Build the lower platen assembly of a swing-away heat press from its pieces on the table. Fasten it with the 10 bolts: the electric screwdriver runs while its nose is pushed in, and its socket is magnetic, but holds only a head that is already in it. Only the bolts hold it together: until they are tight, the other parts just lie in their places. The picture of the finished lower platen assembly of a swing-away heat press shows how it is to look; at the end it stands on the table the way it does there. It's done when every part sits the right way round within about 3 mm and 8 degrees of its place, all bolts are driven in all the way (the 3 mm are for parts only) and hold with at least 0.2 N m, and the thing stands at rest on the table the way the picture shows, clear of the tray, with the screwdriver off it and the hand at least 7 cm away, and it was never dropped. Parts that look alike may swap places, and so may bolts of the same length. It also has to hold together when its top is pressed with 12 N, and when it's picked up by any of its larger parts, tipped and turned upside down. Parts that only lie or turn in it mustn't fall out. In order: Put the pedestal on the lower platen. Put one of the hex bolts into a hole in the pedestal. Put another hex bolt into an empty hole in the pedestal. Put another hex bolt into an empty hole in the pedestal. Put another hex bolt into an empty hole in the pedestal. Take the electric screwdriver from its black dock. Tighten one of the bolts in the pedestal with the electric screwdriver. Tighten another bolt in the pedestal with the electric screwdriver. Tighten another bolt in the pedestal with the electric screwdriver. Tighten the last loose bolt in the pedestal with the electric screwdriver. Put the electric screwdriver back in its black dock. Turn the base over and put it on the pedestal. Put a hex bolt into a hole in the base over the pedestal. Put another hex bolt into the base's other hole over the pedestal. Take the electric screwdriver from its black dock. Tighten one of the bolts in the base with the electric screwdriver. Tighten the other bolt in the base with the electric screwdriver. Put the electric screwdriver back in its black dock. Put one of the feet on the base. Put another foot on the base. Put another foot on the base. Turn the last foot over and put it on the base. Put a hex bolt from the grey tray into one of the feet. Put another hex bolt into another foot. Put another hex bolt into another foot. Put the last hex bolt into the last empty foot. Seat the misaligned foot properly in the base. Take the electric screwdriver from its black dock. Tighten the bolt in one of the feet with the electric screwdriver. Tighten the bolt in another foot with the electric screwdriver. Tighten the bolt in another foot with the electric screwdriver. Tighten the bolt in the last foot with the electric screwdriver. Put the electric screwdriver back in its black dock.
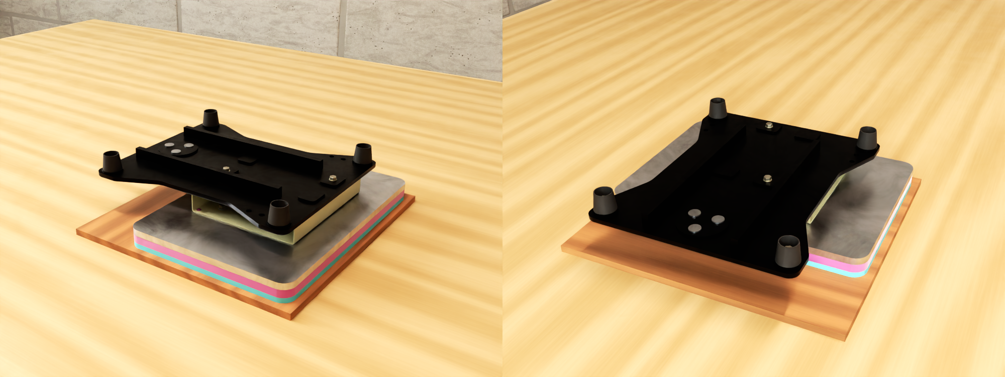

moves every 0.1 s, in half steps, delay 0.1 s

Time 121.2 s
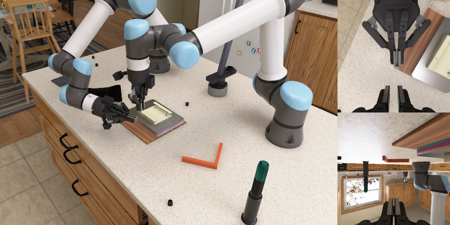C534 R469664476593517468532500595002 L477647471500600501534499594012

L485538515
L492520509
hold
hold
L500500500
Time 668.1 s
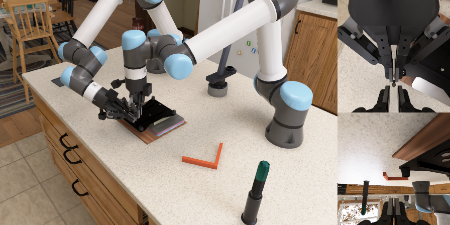C534 R469663476584546472532499595002 L474656474500600500533500595012

L500506500
L500506500
hold
hold
hold
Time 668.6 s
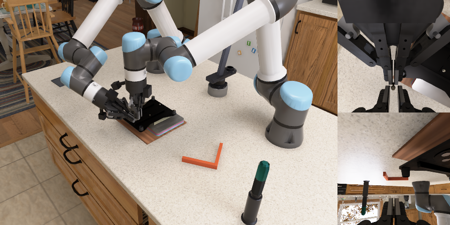C534 R469663476584546472532499595002 L474658474500600500533500595012

L500500500500500500488
hold
L500500500
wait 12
R500500500500500500514
R500500500500500500504
hold
hold
R498498499 L500498500
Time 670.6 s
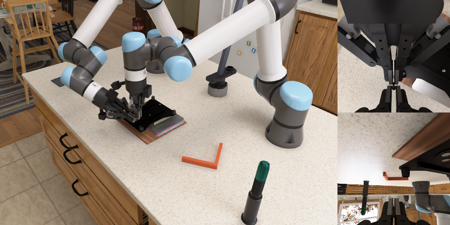C534 R469663476584546472532499595002 L474658474500600500533500595006

R485492504 L499484502
R468486512 L497468507
R448484523501500503500 L483476528
R434486536502500505500 L468498554
R428494554502500510500 L456516570
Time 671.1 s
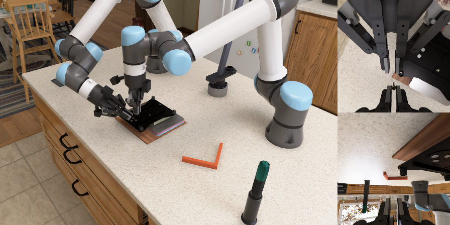C534 R462660479584547472533499595010 L472653477499600500533500595006

R428504569504500515500 L449518576
R429508578507500518500 L448518578
R430508580507498518500 L448518578
R429508582507498518500 L454524569
R426510583507498518500 L462530556
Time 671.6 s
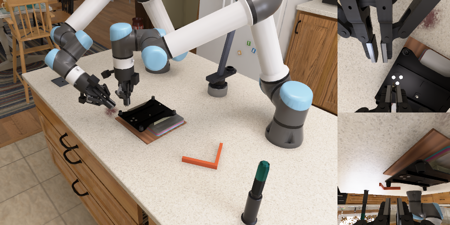C534 R443661497577558473533500594010 L460657497500600500533500595006

R427510582506498520500 L474538534
R428512580506498520500 L485544513
R428510580507500518500 L495538502
R430510579509500519500 L498528499
R428510580508498521500 L498514499
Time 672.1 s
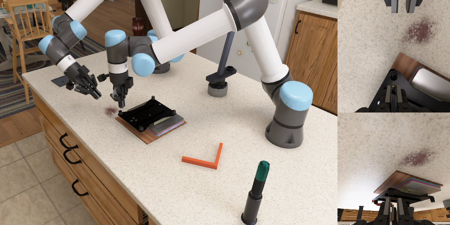C534 R424663520566571477533500594010 L454667505500600500533499594006

R427510582506498520500
R425512581507500518500 L500500500
R426512579509500519500
R429514578509498519500
R432512575507498518500
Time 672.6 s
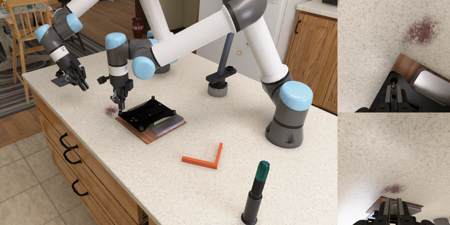C534 R404666542553583482533500594010 L453669505500600501533500595006

R429510576506500520500
R428510580506500520500
R428510580507500518500
R426512579507500518500
R427510577508500521500
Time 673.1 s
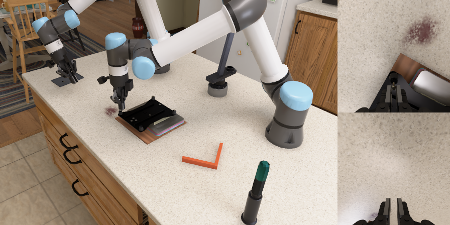C534 R386669564539591487533500594010 L453669505500600501533500595006

R426510579508498521500
R429510578506498520500
R430512579507500518503
R431514577508500521503
R437518568507500523495
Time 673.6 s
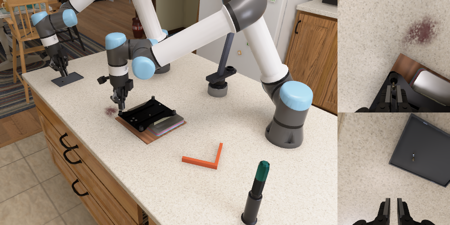C534 R367672585523597492532500595014 L453669505500600501533500595006

R457528549507500523500
R475538526509500524500
R489536510508500521500
R497528503504500515500
R498518499503500508500
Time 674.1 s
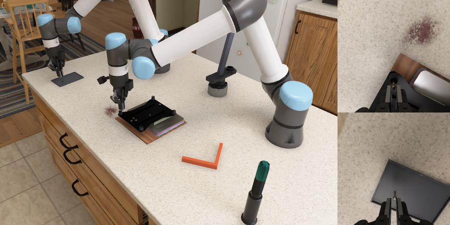C534 R357679597504600499532500595008 L453669505500600500533500595006

hold
R501500498
hold
hold
hold
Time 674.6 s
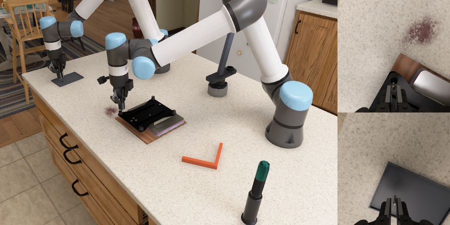C534 R357681597501600501533499595008 L453669505500600500533500595006

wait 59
R499506502 L500504500
R496516505500502500500 L499508502
R496524505 L499514502
R498522504500502500500 L499514502
R499516502 L500510500
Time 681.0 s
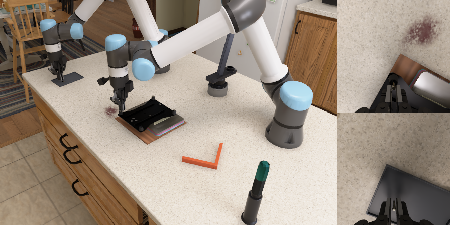C534 R356685598501600501533499594008 L453671506500600500533500595006

R500512500 L500506500
L500506500
R500504500
hold
hold
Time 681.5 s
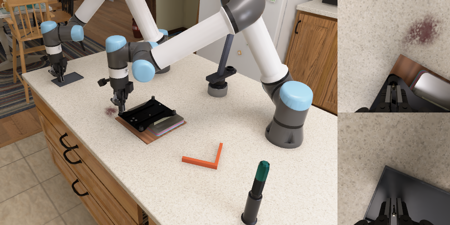C534 R356687598501600500534499594008 L453672506500600500533500595006

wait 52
L500502500
L500500500
hold
hold
L500502500
L500504500
hold
L500506500
hold
hold
hold
hold
hold
hold
hold
hold
hold
hold
hold
hold
hold
hold
hold
hold
hold
hold
hold
hold
hold
hold
hold
hold
hold
hold
hold
hold
hold
hold
hold
hold
hold
hold
hold
hold
hold
hold
hold
hold
hold
hold
hold
hold
L500504500
L500502500
L500500500
hold
hold
L500502500
L500504500
L500506500
hold
hold
hold
hold
hold
hold
hold
hold
hold
hold
hold
hold
hold
hold
hold
hold
hold
hold
hold
hold
hold
hold
hold
hold
hold
hold
hold
hold
hold
hold
hold
hold
hold
hold
hold
hold
hold
hold
hold
hold
hold
hold
hold
hold
hold
hold
hold
L500504500
L500502500
L500500500
hold
hold
L500502500
L500504500
L500506500
hold
hold
hold
hold
hold
hold
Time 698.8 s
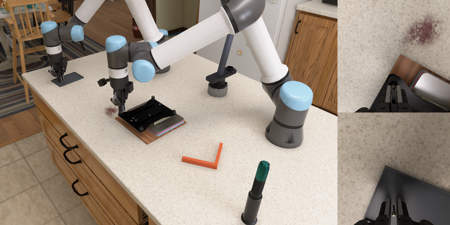C534 R356687598501600500534499594008 L453672506500600500533500595006

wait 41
L500502500
L500500500
hold
hold
L502502501
L502504501
L500506500
hold
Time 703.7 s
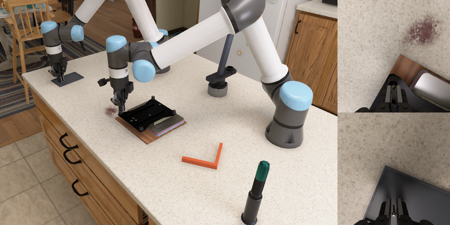C534 R356687598501600500534499594008 L453672506500600500533500595006

hold
hold
hold
hold
hold
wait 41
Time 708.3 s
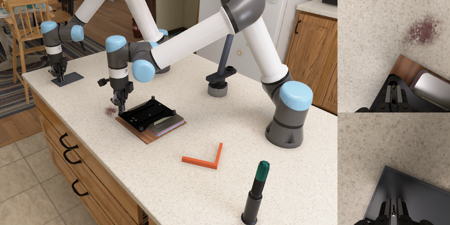C534 R356687598501600500534499594008 L453672506500600500533500595006

L500504500
L500502500
L500500500
hold
hold
L500504500
hold
L500506500
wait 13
L500504500
L500496500
L500490500
L498484499
L498486499
hold
hold
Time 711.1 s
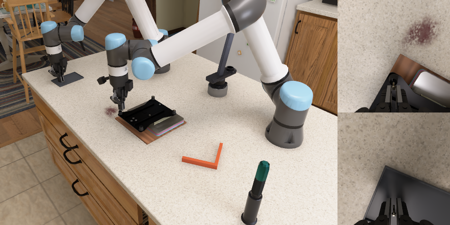C534 R356687598501600500534499594008 L453669506500600500533500595006

hold
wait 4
R500500500500500500492
hold
hold
hold
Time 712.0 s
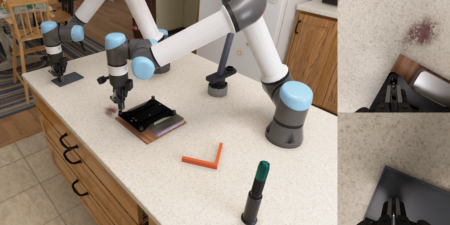C534 R356687598501600501534499594002 L453669506500600500533500595006

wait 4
R500494500
R500474500
R507454494
R521444477498500495500
R539450456496500485500
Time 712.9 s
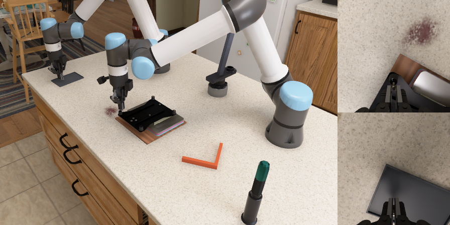C534 R357682597500600500534500594002 L453669506500600500533500595006

R559468436494500478500
R571486422492500474500
R571494418490500474500
R572494416490500474500
R572494416490500474500
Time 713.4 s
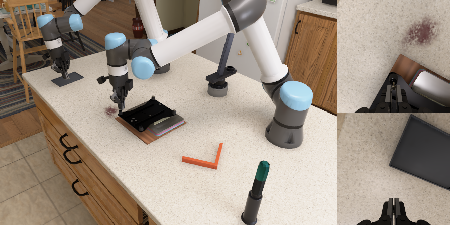C534 R371674580518598495534499594002 L453669506500600500533500595006

R572492416490500474500
R572492416491500472500
R572492416491500472500
R573492418491500472500
R573490418490500474500
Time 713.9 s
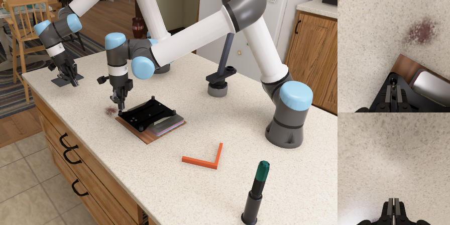C534 R390672557540591487533499594002 L453669506500600500533500595006

R573490418490500474500
R576490417490500474500
R576488417491502472500
R572490420490502474500
R571494424490500474500
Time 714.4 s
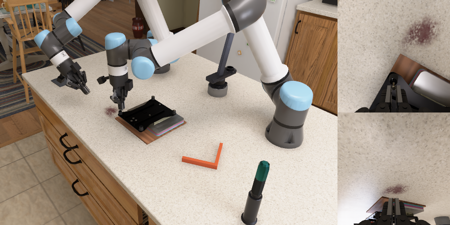C534 R410669535559578480533499594002 L453669506500600500533500595006

R571494422490500474500
R570492420491502472500
R570490415491502472500
R571492413490500474500
R573492414490500474500
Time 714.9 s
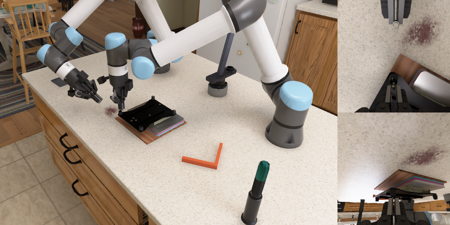C534 R429667513576560474533499594002 L453669506500600500533500595006

R572492416491502472500
R569492419490502474500
R568494421492500474500
R571494424492500474500
R572496431492502474500
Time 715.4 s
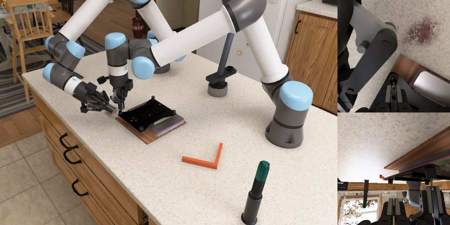C534 R448664490587540471532499595002 L453669506500600500533500595006

R576498442492502474500
R569500458494502480500
R556502472494502484500
R542500484497502488500
R528502491498500490500
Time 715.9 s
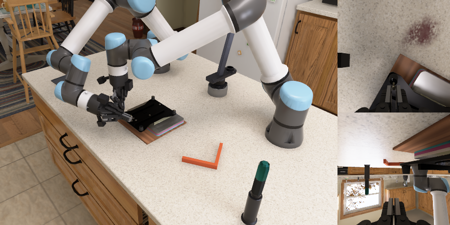C534 R465663477593520469532500595002 L453669506500600500533500594006

hold
hold
R500500500
hold
hold
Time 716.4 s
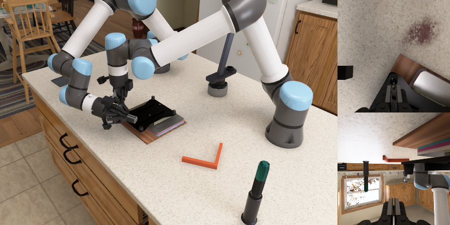C534 R469664475594516468532499595002 L453669506500600500533500595006

hold
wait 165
R496500494
R488500477
R482500461
R479500449
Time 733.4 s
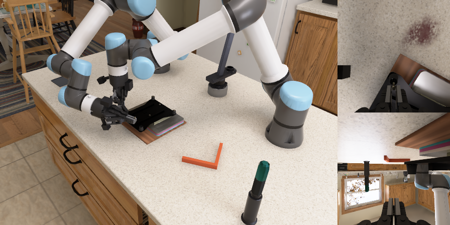C534 R468664473593516468532499595002 L453669506500600500533500595006

R477500448
R481500459
R487498475
R494500489
hold
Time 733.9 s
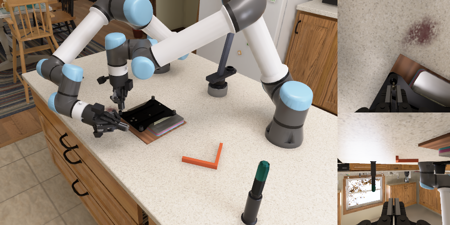C534 R463664462594516469532499595002 L453669506500600500533500595006

hold
hold
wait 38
L500504500
L499508502
L499512502
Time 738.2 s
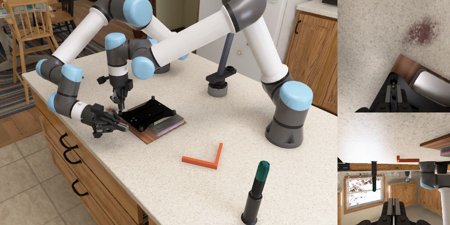C534 R462664462593516468532499595002 L453669506500600500533500595006

L500512500
L500510500
L500506500
L500504500
hold
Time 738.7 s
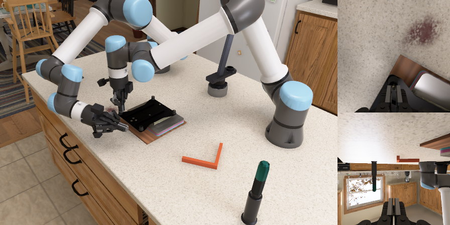C534 R462664462593516468532499595002 L453672506500600500533500595006

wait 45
L500500500
hold
hold
hold
L498502499
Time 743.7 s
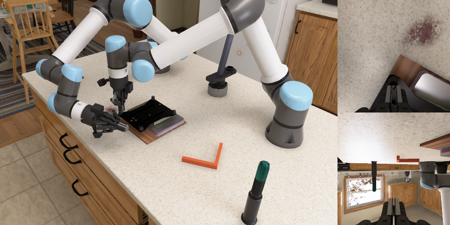C534 R462664462593516468532499595002 L453672506500600500533500595006

L498504499
L500504500
L500502500
hold
hold
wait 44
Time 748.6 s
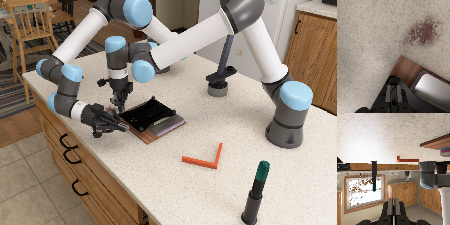C534 R462664462593516468532499595002 L453672506500600500533500595006

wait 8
L500500500
L500498500500500500514
L500498500500500500506
hold
hold
L500498500
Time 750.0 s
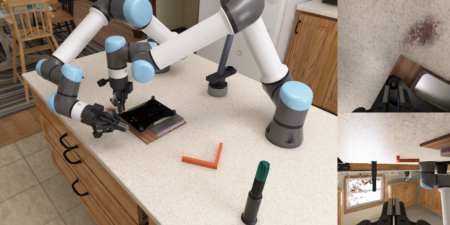C534 R462664462593516468532499595002 L453672506500600500533500595012

L502486501
L503468499
L508450491
L518440479
L531440459
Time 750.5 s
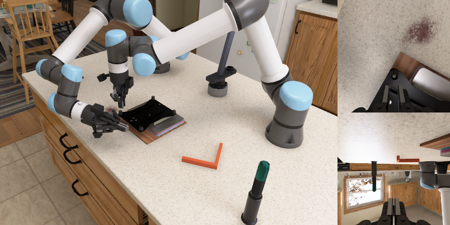C534 R462664462593516468532499595002 L454664504500600500533500595012

L544450441
L552460427
L554462423
R505500509 L554462423
R510500522 L552464427501500498504
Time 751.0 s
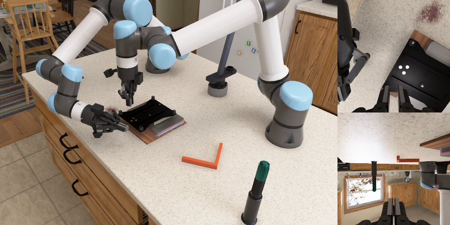C534 R462664462593516468532499595002 L466652487499600501533500594012

R515498531 L550472430
R517498536 L542484435498500499500
R518500539 L522508460
R516502538 L501534494499500497504
R514502532 L489542510499500497504
